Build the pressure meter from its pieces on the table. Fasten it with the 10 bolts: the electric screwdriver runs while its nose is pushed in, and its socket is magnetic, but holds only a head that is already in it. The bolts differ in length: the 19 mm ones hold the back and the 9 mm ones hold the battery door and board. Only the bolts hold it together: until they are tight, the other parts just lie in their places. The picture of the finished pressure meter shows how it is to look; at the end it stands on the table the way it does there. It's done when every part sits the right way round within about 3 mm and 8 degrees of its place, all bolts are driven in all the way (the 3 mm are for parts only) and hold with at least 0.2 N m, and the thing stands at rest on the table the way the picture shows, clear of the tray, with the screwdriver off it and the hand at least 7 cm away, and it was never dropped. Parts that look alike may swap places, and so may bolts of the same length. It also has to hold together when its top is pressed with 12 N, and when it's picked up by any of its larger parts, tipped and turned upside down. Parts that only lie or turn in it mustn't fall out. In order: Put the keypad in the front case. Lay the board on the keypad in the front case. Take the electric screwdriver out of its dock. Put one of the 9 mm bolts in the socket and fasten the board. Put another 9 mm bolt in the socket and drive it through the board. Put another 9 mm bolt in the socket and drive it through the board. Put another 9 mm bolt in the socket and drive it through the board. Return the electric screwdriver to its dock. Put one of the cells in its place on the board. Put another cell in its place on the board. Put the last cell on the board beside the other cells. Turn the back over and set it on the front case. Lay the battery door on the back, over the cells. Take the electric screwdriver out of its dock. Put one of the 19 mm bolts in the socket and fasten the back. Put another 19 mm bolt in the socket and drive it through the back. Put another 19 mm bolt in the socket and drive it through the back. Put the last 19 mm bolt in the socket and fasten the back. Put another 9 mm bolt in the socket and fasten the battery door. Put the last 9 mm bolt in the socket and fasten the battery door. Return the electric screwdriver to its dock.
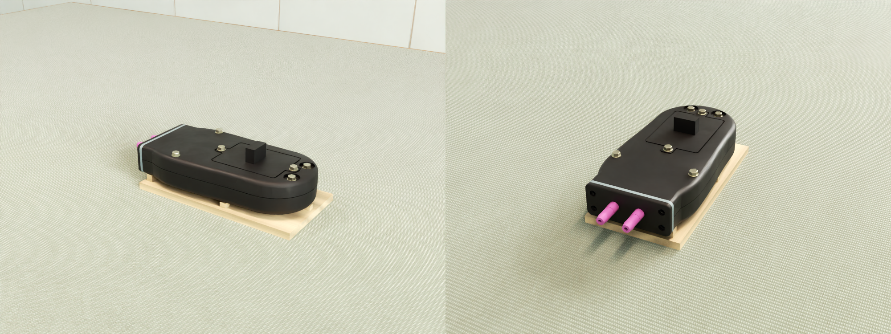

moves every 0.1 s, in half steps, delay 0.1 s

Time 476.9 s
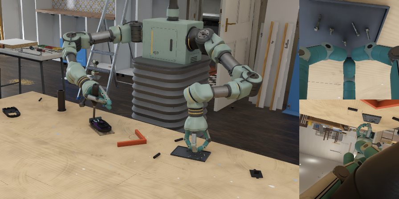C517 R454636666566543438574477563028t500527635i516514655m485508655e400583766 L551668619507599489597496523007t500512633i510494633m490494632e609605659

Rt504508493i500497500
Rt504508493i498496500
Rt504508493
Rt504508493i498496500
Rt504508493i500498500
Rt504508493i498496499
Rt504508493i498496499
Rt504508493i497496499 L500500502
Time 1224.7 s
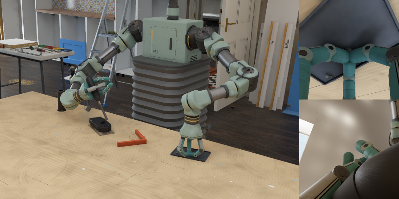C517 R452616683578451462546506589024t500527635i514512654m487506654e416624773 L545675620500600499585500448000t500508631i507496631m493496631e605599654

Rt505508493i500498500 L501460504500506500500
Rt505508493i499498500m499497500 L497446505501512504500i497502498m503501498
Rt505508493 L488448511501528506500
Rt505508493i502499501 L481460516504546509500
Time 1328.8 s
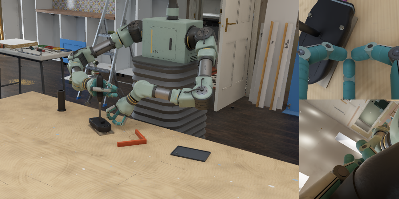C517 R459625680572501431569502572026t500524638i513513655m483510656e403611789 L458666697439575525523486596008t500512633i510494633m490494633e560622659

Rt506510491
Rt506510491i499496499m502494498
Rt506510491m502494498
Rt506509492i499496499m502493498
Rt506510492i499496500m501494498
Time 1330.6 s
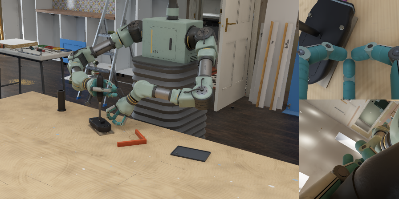C517 R459625680572501431569502572025t500527634i513512656m485507654e403611789 L458666697439575525523486596008t500512633i510494633m490494633e560622659

Rt506508493m499499501
Rt506508493i500496499m500498500
Rt506508493m503496499
Rt506508493i499496499
Rt506508493m504496499
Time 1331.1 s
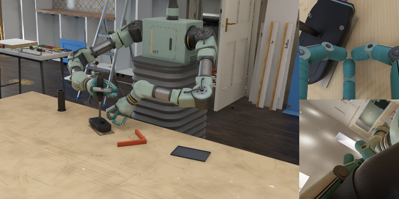C517 R459625680572501431569502572025t500527634i512512655m485508655e403611789 L458666697439575525523486596008t500512633i510494633m490494633e560622659

Rt506508493m504495499
Rt506508493
Rt506508493m501496500
Rt506508493i499497500
Rt506508493m501496499
Rt506508493m502495499
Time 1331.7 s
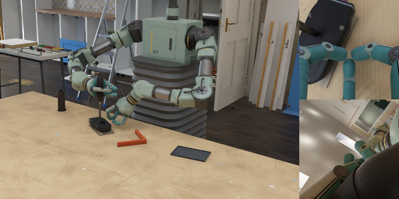C517 R459625680572501431569502572026t500527634i513512655m484509656e403611789 L458666697439575525523486596008t500512633i510494633m490494633e560622659

Rt506508493i499497500
Rt506508493
Rt506508493i500497500m503494498
Rt506508493i497495498
Rt506508493i496494498m502495499
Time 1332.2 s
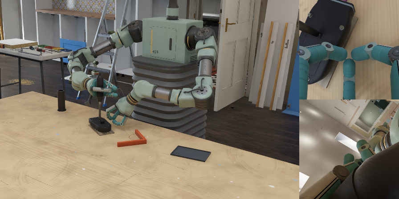C517 R459625680572501431569502572027t500527634i515514656m485508655e403611789 L458666697439575525523486596008t500512633i510494633m490494633e560622659

Rt506508493i498495499m501496499
Rt506508493
Rt506508493
Rt506508493
Rt506508493
Rt506508493m501496499
Rt506508493
Rt506508493m499497500
Rt506508493i499496499
Rt506508493m498497501
Rt506508493m500496500
Rt506508493m500496500
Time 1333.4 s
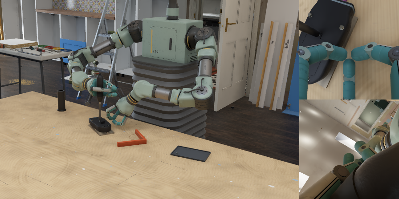C517 R459625680572501431569502572026t500527634i512512655m483509656e403611789 L458666697439575525523486596008t500512633i510494633m490494633e560622659

Rt506508493m499496500
Rt506508493
Rt506508493
Rt506508493
Rt506508493m503494499
Rt506508493
Rt506508493i501496500m504494498
Rt506508493
Rt506508493
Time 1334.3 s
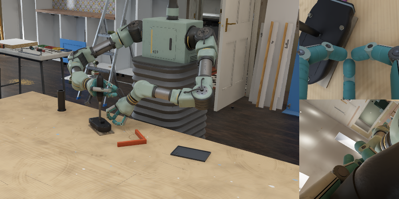C517 R459625680572501431569502572026t500527634i512512655m484509656e403611789 L458666697439575525523486596008t500512633i510494633m490494633e560622659

Rt506508493i501497500m503494498
Rt506508493
Rt506508493m502495498
Rt506508493
Rt506508493m500496500
Rt506508493m499497500
Rt506508493i500498500m499497500
Rt506508493
Rt506508493m499497500
Rt506508493
Rt506508493
Rt506508493
Rt506508493i499496500
Rt506508493m500497500
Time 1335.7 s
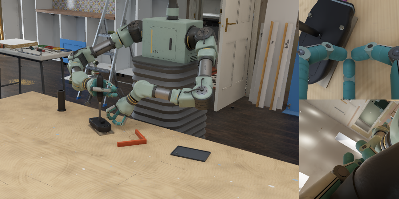C517 R459625680572501431569502572025t500527634i513513656m486507655e403611789 L458666697439575525523486596008t500512633i510494633m490494633e560622659

Rt506508493
Rt506508493m501496500
Rt506508493i496494498m500496500
Rt506508493
Rt506508493m500496500
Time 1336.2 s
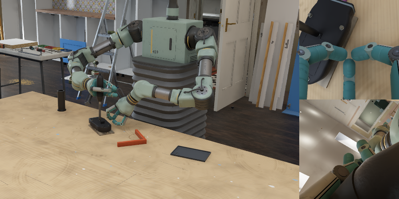C517 R459625680572501431569502572026t500527635i512512656m484508656e404611789 L458666697439575525523486596008t500512633i510494633m490494633e560622659

Rt506508493i501496500m500497500
R502498502t506508493m500497499
R502500502t506508493i501497500m503495499
Rt506508493m501495499
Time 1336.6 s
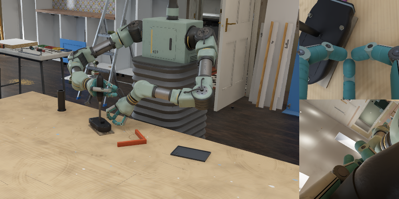C517 R459625680572501431569502572027t500527635i513512655m483509656e403611789 L458666697439575525523486596008t500512633i510494633m490494633e560622659

R502502502t506508493m502495499
R504502501t506508493m504494498e498496492
Rt506508493
R502504502t506508493
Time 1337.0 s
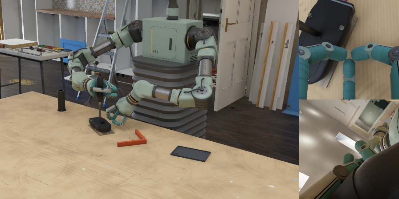C517 R459625680572501431569502572025t500527635i512512655m485508655e403610788 L458666697439575525523486596008t500512633i510494633m490494633e560622659

Rt506508493
R500504502t506508493i501497500
R500504502t506508493
R500506502t506508493
Rt506508493
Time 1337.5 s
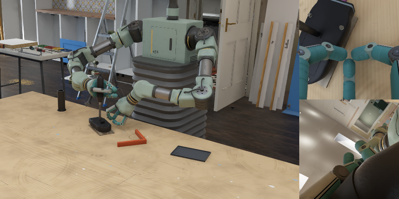C517 R459626680572502431569502572024t500527635i513512655m486507655e403610788 L458666697439575525523486596008t500512633i510494633m490494633e560622659

R502506500t506508493i500497500
Rt506508493m499496500
R502506502t506508493m499497500
R500508502t506508493
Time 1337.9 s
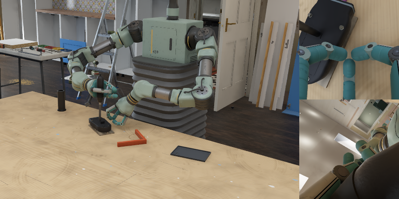C517 R459626680572502431569502572026t500527635i513513656m485508655e403610788 L458666697439575525523486596008t500512633i510494633m490494633e560622659

Rt506508493
R500510502t506508493
Rt506508493
R500510502t506508493
